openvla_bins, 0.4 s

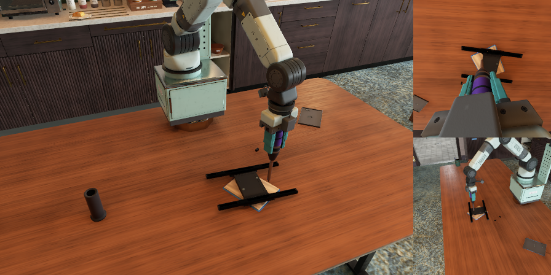R 198 23 868, 1 80 59, -84 33 -44, 37. Camera 1505, -1 -80 -59

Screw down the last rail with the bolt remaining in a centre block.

120 148 116 128 135 133 0
